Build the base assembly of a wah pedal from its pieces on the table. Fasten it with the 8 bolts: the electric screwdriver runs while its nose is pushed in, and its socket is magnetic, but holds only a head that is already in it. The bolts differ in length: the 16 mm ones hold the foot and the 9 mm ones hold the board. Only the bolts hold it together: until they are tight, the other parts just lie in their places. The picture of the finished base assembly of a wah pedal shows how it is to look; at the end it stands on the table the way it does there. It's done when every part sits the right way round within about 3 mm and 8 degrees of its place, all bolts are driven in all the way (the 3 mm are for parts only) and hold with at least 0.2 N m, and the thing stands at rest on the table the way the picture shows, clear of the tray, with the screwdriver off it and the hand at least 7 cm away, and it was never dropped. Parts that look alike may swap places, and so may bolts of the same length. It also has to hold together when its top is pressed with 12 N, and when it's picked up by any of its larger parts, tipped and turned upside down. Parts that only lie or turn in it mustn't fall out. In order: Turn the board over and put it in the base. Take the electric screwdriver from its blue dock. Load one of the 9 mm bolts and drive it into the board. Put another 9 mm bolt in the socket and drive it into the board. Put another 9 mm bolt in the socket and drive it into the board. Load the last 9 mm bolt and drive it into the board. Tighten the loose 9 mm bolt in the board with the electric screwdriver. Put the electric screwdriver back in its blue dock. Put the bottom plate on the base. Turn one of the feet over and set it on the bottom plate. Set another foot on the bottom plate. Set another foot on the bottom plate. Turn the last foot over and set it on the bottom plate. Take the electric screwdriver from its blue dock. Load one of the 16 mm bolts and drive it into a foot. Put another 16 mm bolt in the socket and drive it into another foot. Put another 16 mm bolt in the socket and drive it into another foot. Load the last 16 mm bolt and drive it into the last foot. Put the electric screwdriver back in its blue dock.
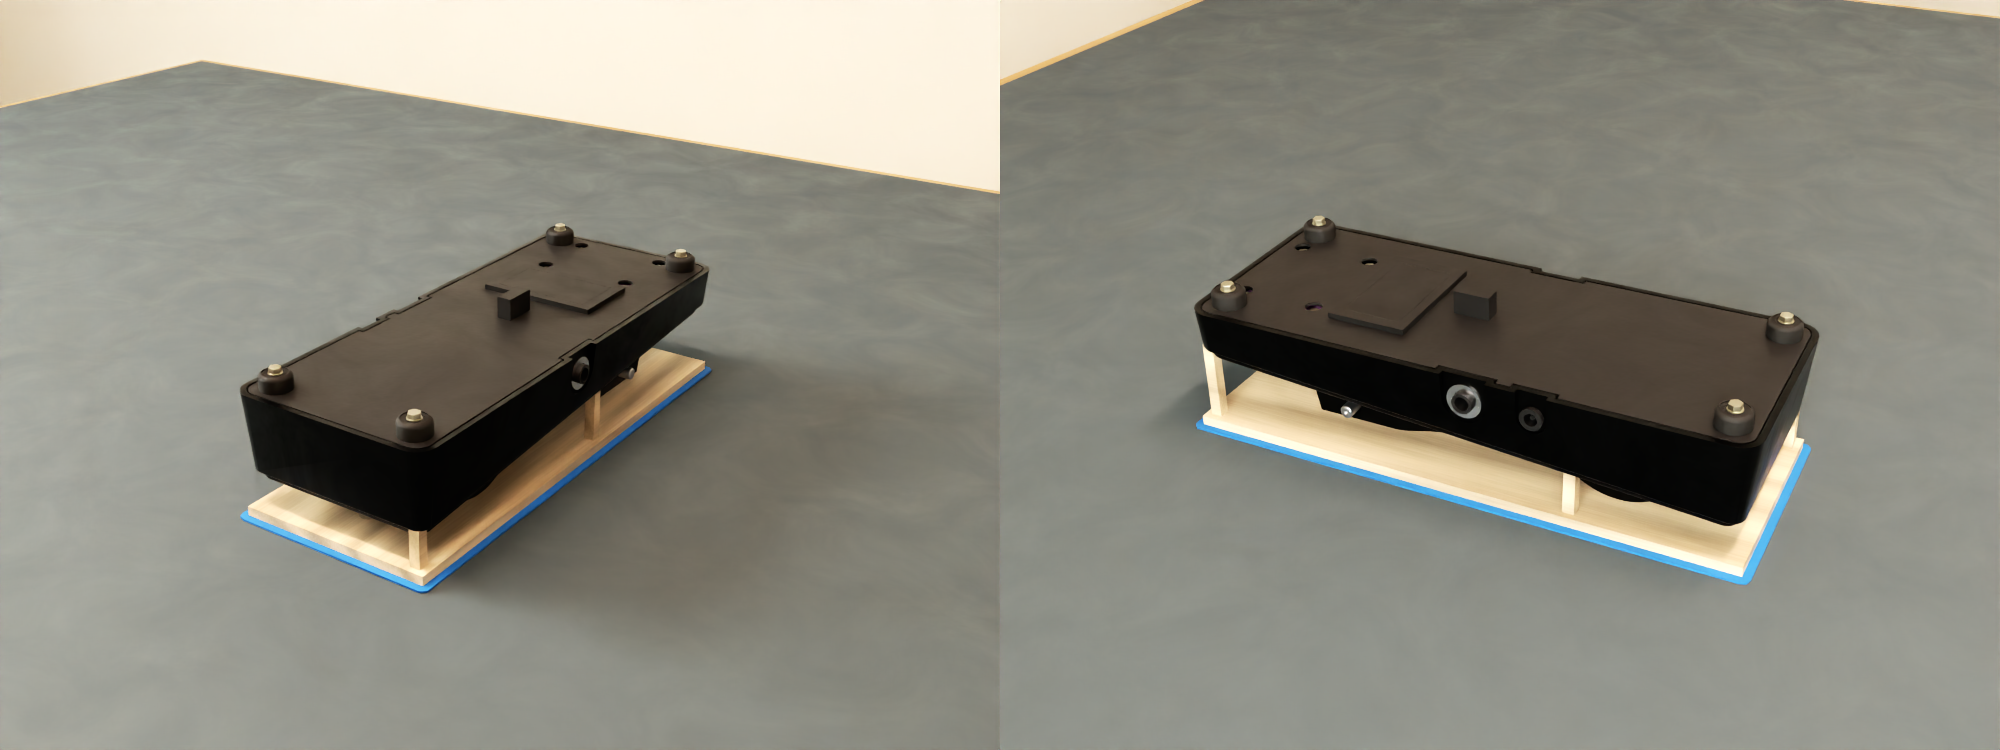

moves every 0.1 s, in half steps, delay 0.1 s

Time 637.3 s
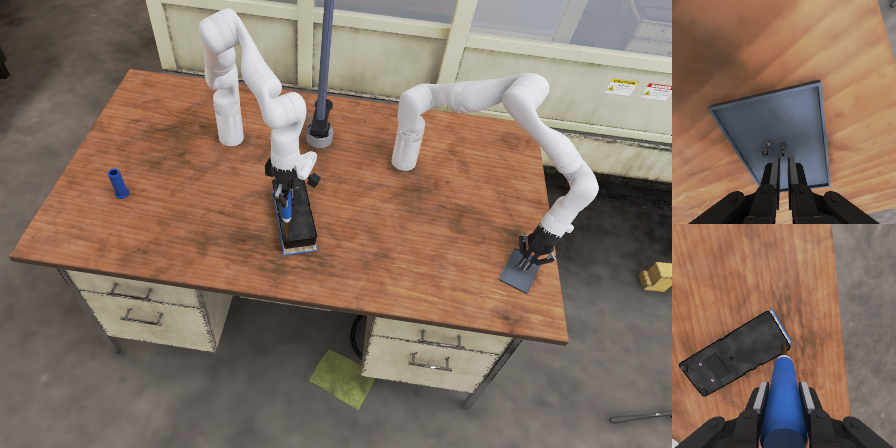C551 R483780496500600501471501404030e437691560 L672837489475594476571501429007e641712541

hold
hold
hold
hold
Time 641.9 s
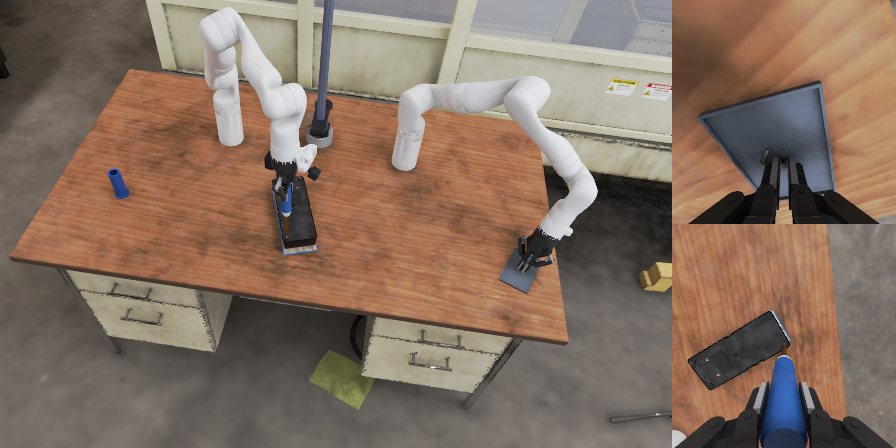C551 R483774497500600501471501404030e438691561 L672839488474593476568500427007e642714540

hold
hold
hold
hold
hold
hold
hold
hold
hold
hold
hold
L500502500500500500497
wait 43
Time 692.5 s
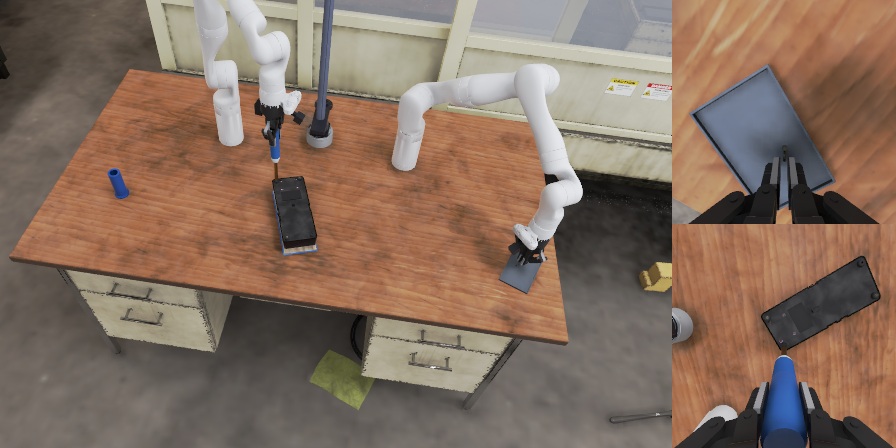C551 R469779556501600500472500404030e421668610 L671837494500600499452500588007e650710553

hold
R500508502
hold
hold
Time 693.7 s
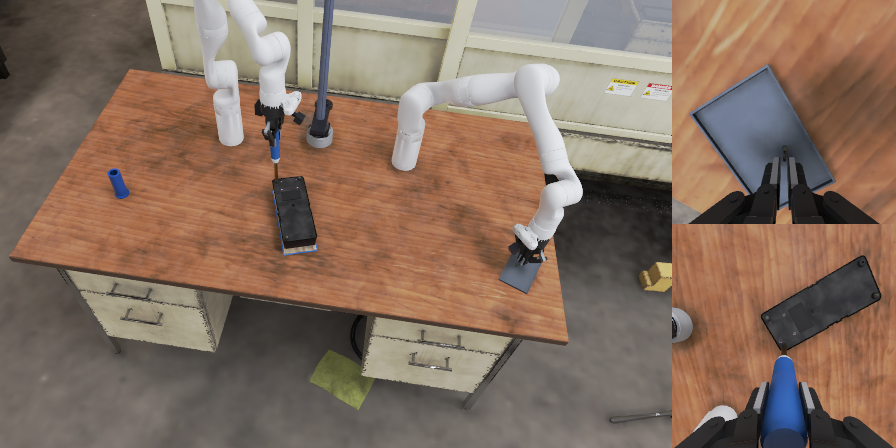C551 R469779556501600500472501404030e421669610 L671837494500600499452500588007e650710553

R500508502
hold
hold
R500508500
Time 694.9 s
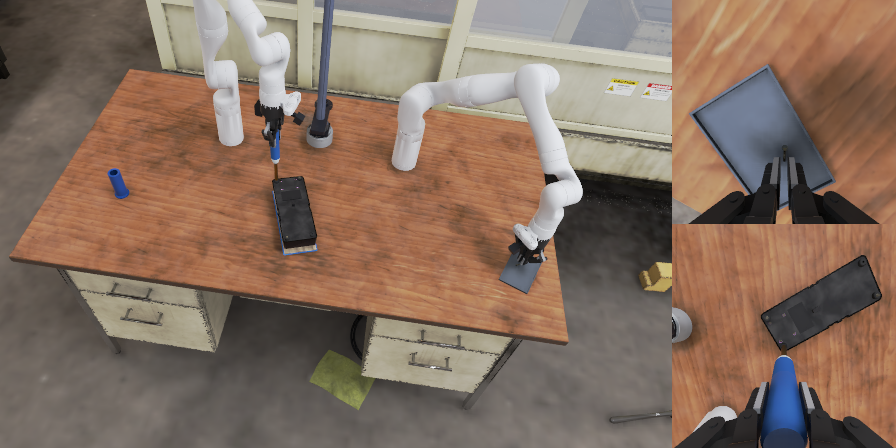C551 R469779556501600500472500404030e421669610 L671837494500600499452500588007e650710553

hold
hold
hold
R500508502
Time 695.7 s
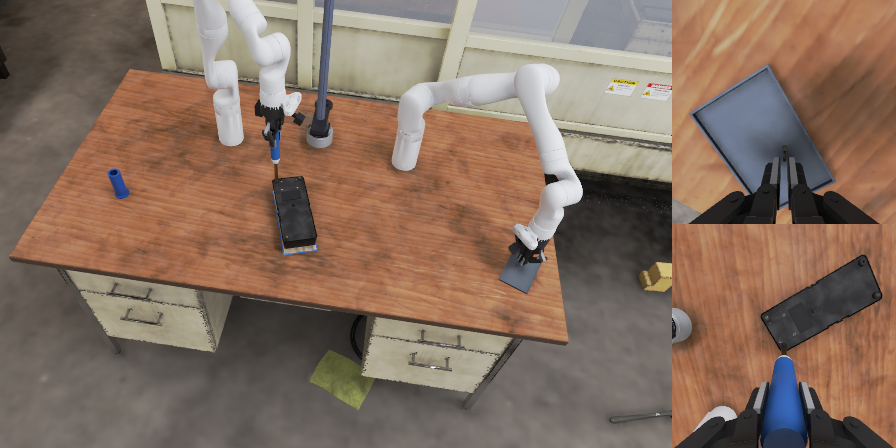C551 R469780556501600500472500404030e421669610 L671837494500600499452500588007e650710553

hold
hold
R500508502
hold
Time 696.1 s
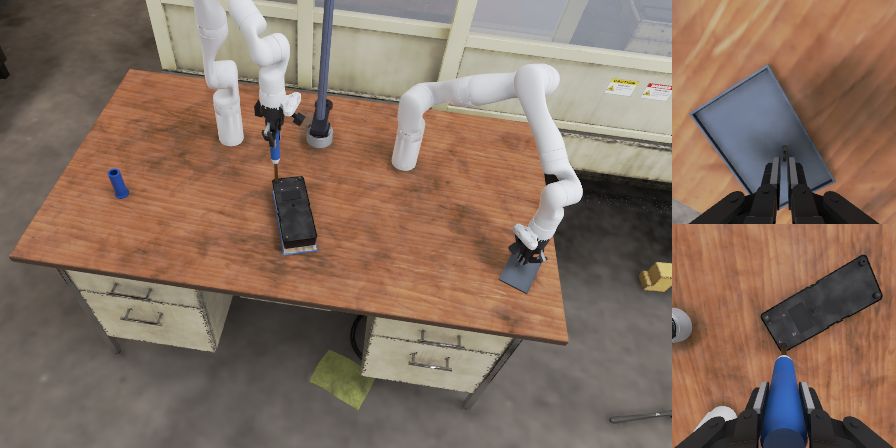C551 R469780556501600500472501404030e421669610 L671837494500600499452500588007e650710553

hold
hold
hold
R500510500
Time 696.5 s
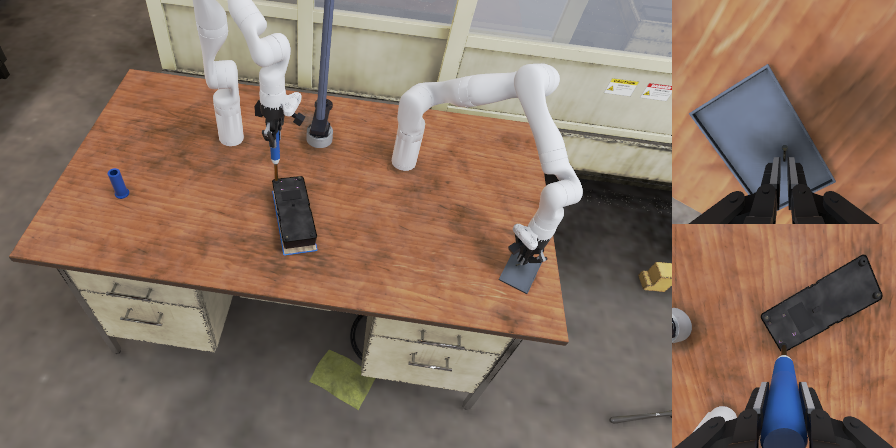C551 R469780556501600500472500404030e421669610 L671837494500600499452500588007e650710553

hold
R500508502
R498506502
hold
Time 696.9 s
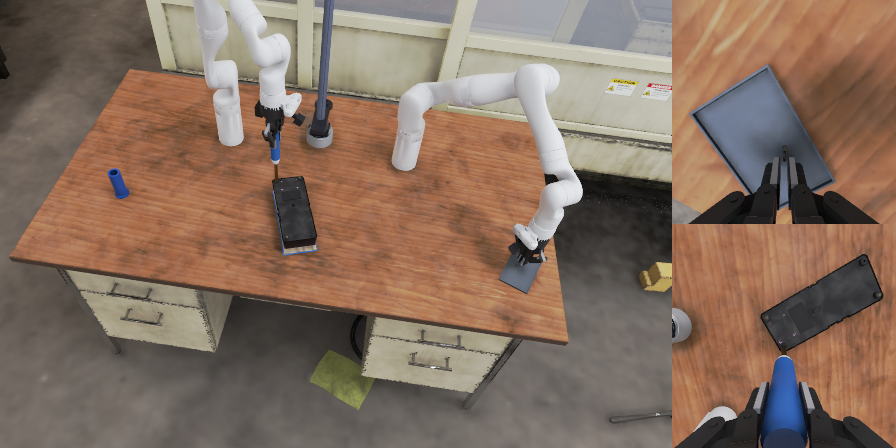C551 R469780556500600500472501404030e421669609 L671837494500600499452500588007e650710553

hold
R500508500
hold
R500508502
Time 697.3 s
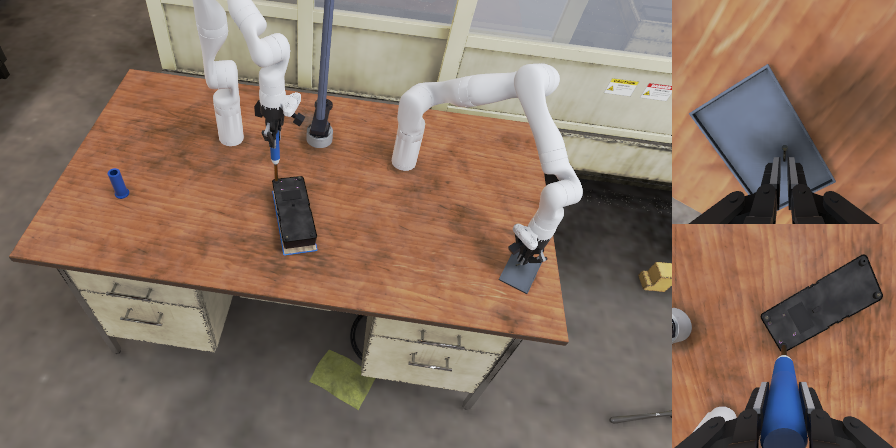C551 R469780556501600500472501404030e421669610 L671837494500600499452500588007e650710553

hold
R498508502
hold
hold
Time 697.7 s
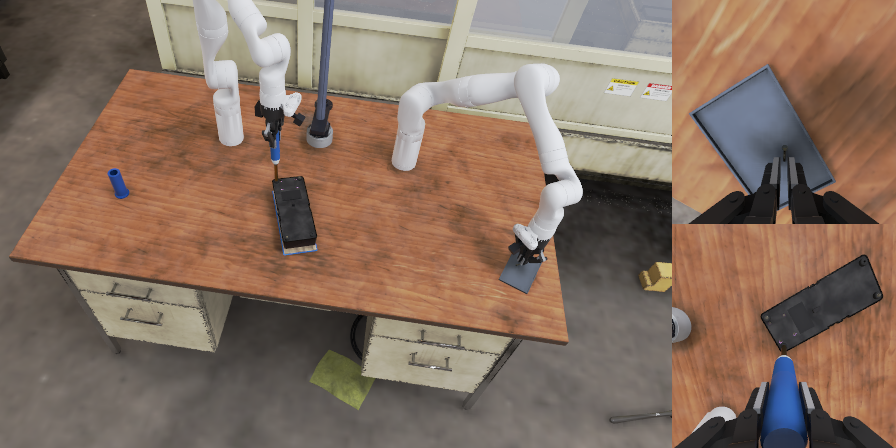C551 R469780556501600500472500404030e421669610 L671837494500600499452500588007e650710553

hold
hold
hold
R500510502
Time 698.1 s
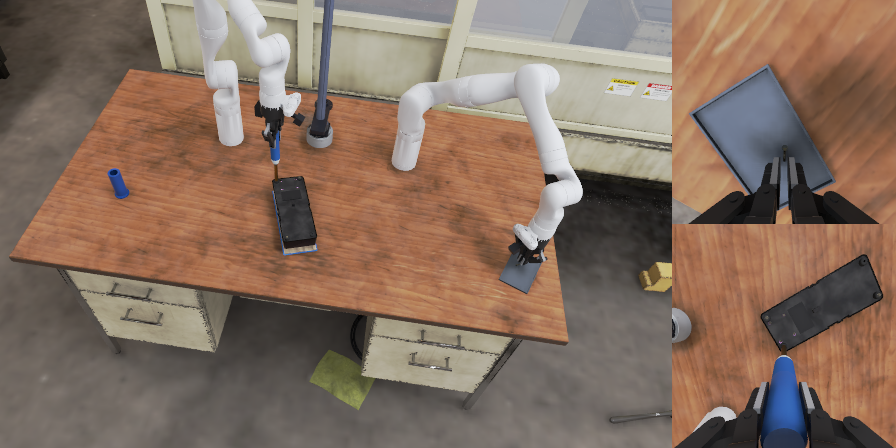C551 R469780556501600500472500404030e421669610 L671837494500600499452500588007e650710553

hold
hold
hold
hold
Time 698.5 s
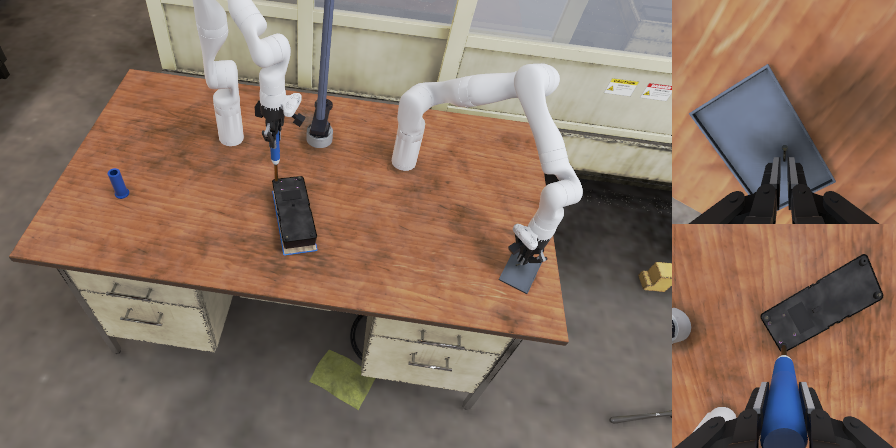C551 R469780556501600500472500404030e421669610 L671837494500600499452500588007e650710553

hold
hold
hold
hold
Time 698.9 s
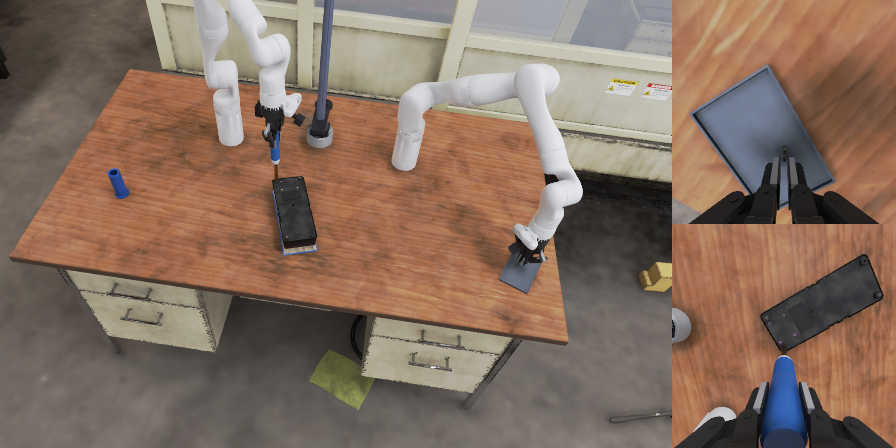C551 R469780556501600500472500404030e421669610 L671837494500600499452500588007e650710553

hold
hold
hold
hold
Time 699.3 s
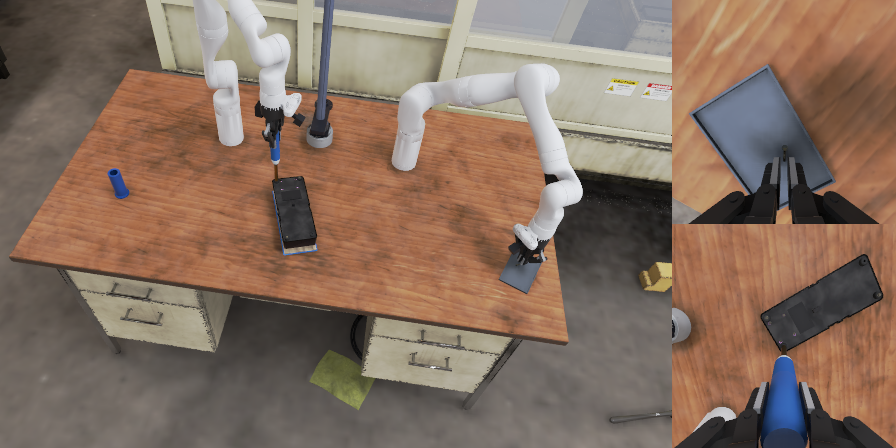C551 R469780556501600500472500404030e421669610 L671837494500600499452500588007e650710553

hold
hold
hold
hold
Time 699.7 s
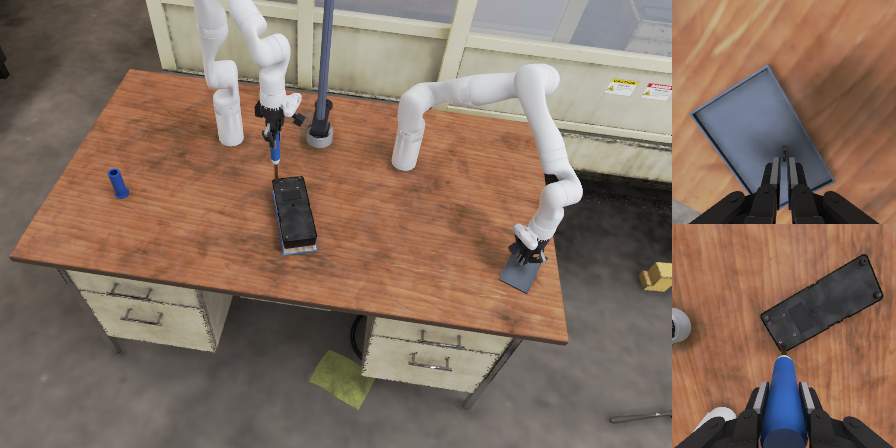C551 R469780556501600500472500404030e421669610 L671837494500600499452500588007e650710553

hold
hold
hold
hold
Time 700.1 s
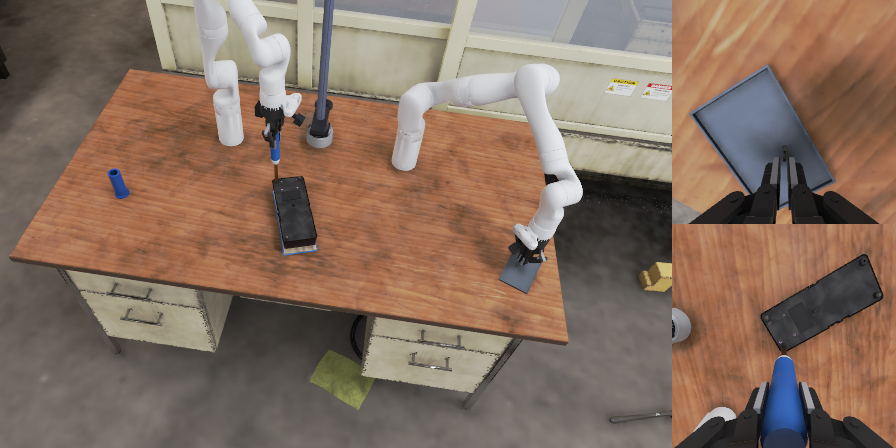C551 R469780556501600500472500404030e421669610 L671837494500600499452500588007e650710553

hold
hold
hold
hold
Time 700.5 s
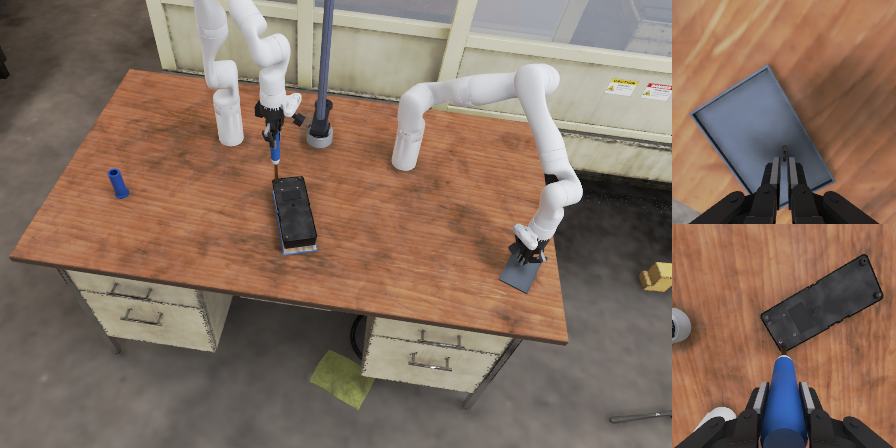C551 R469780556501600500472500404030e421669610 L671837494500600499452500588007e650710553

hold
hold
hold
hold
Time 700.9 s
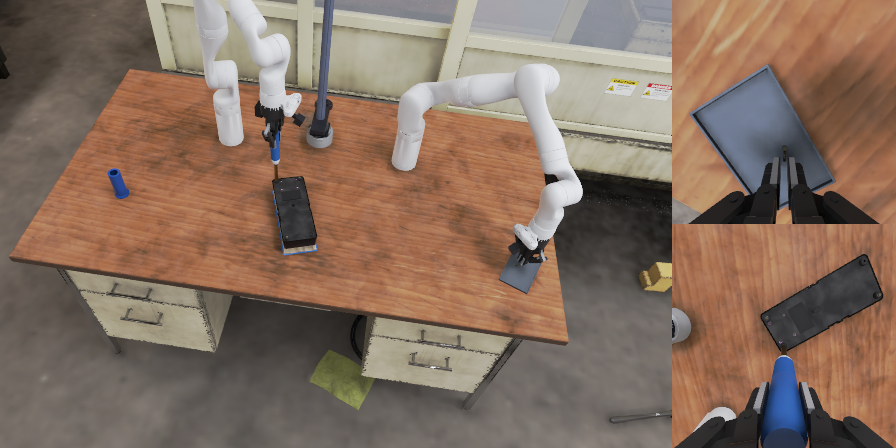C551 R469780556501600500472500404030e421669610 L671837494500600499452500588007e650710553

hold
hold
hold
hold
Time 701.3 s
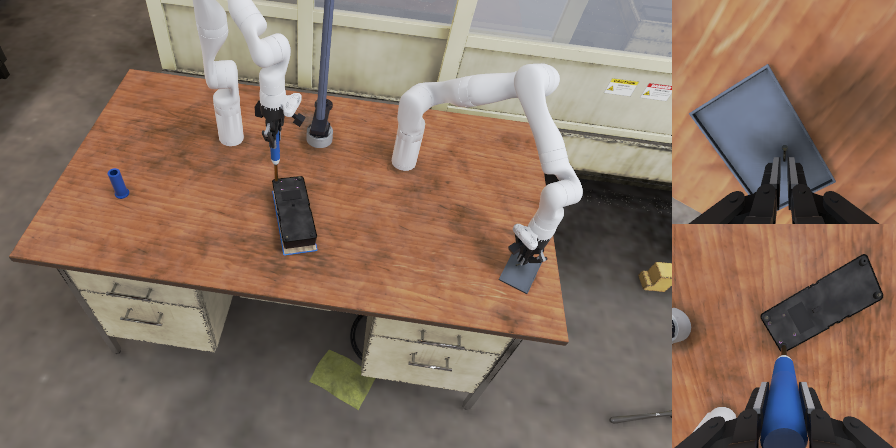C551 R469780556501600500472500404030e421669610 L671837494500600499452500588007e650710553

hold
hold
hold
hold
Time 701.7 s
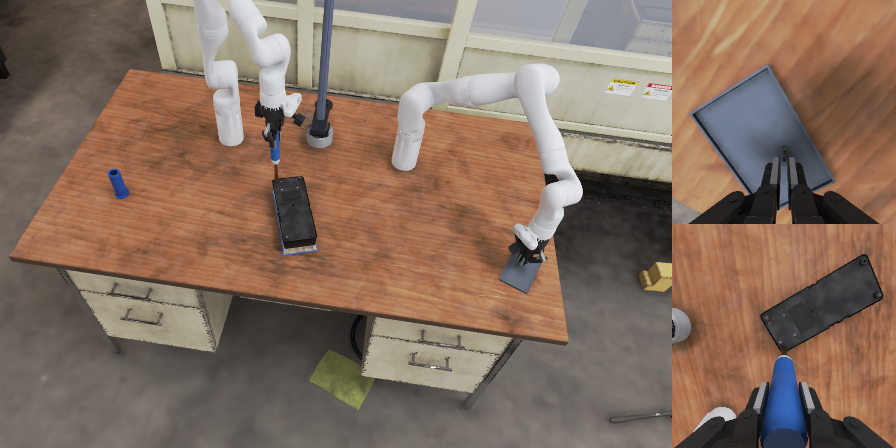C551 R469780556501600500472500404030e421669610 L671837494500600499452500588007e650710553

hold
hold
hold
hold
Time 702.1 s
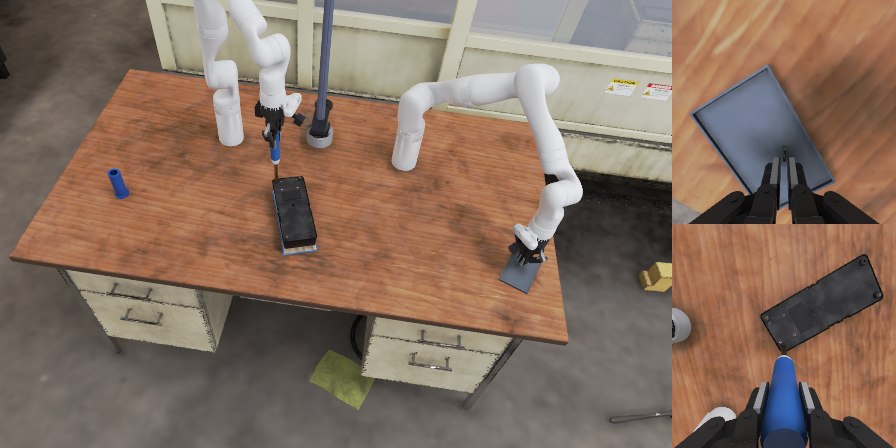C551 R469780556501600500472500404030e421669610 L671837494500600499452500588007e650710553

hold
hold
hold
hold
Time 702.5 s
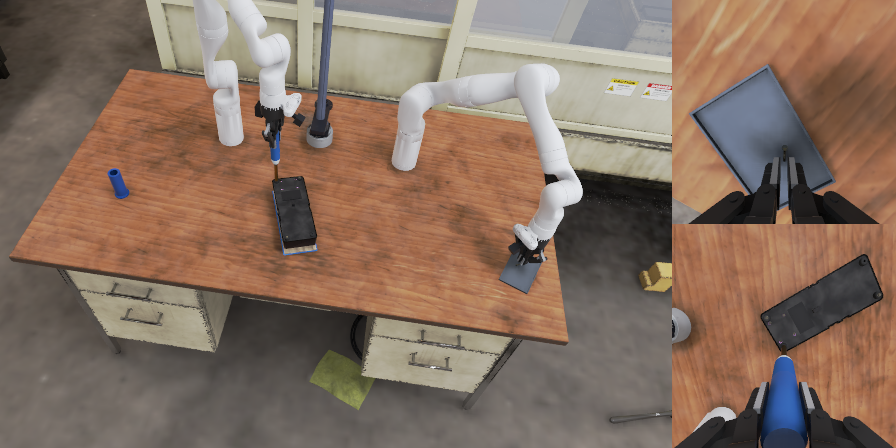C551 R469780556501600500472500404030e421669610 L671837494500600499452500588007e650710553

hold
hold
hold
hold
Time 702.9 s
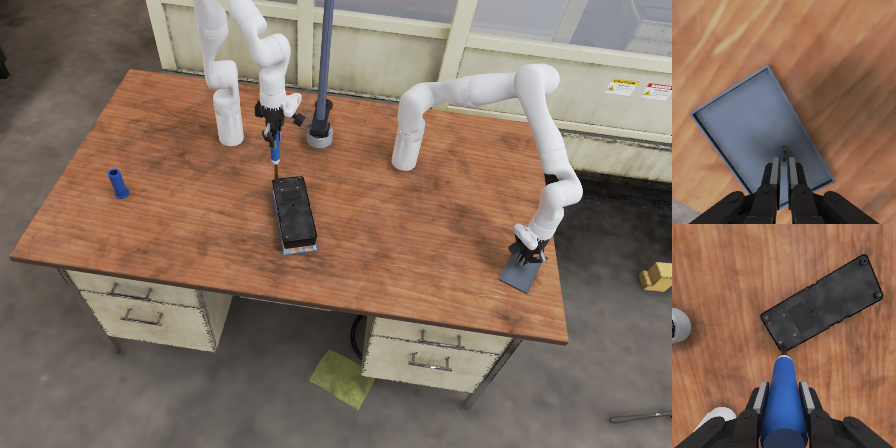C551 R469780556501600500472500404030e421669610 L671837494500600499452500588007e650710553

hold
hold
hold
hold
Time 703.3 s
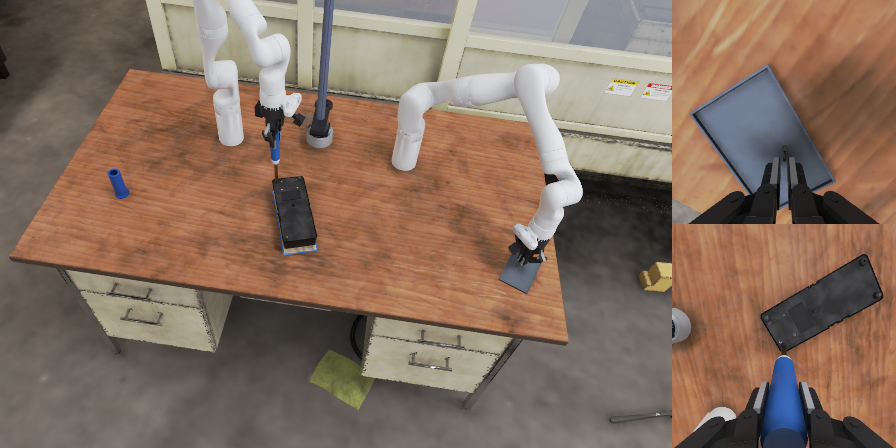C551 R469780556501600500472500404030e421669610 L671837494500600499452500588007e650710553

hold
hold
hold
hold
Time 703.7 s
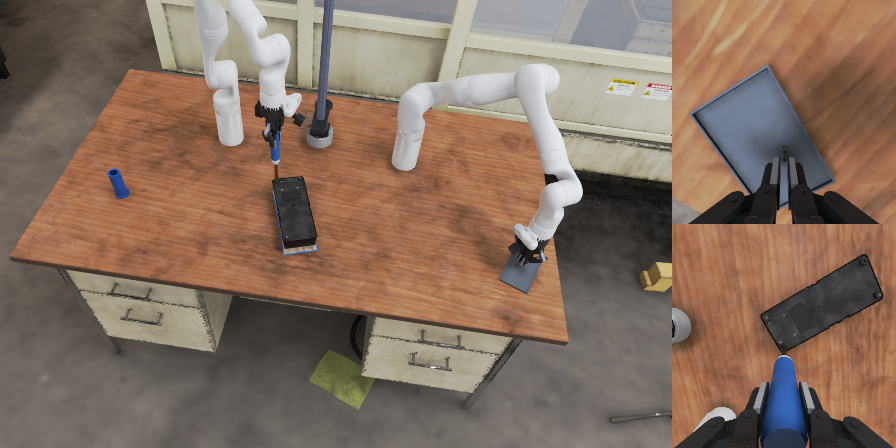C551 R469780556501600500472500404030e421669610 L671837494500600499452500588007e650710553

hold
hold
hold
hold
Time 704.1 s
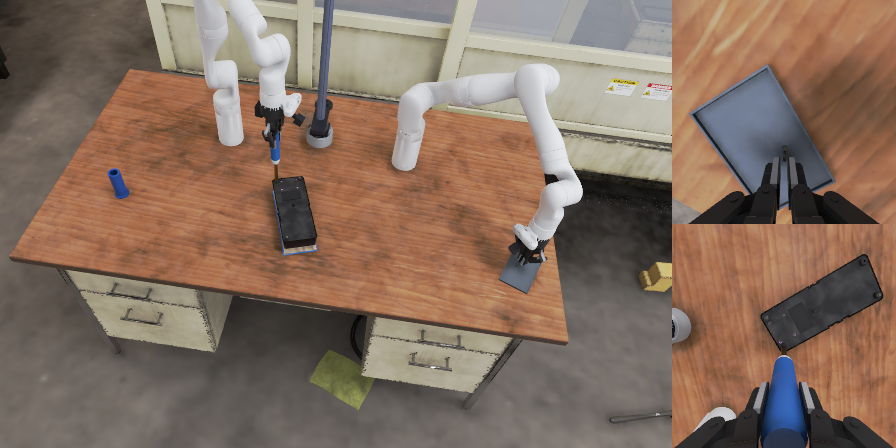C551 R469780556501600500472500404030e421669610 L671837494500600499452500588007e650710553

hold
hold
hold
hold
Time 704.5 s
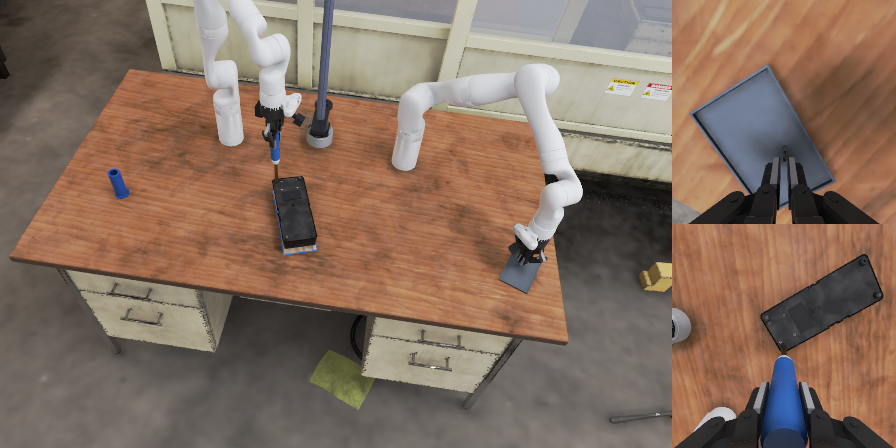C551 R469780556501600500472500404030e421669610 L671837494500600499452500588007e650710553

hold
hold
hold
hold
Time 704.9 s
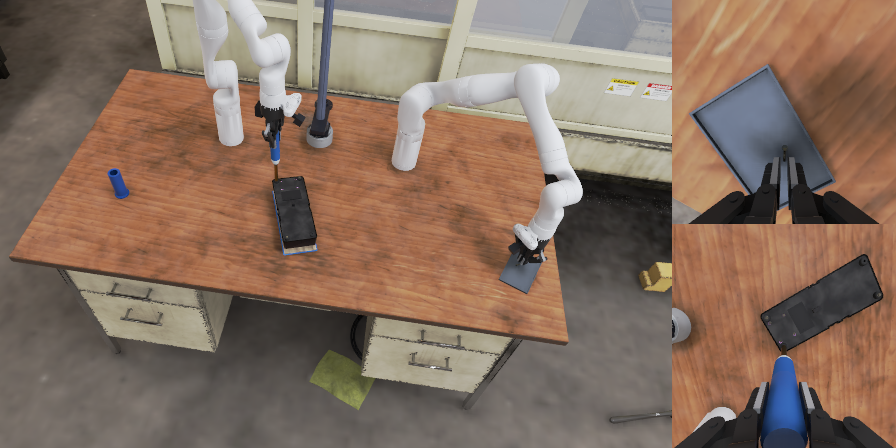C551 R469780556501600500472500404030e421669610 L671837494500600499452500588007e650710553

hold
hold
hold
hold
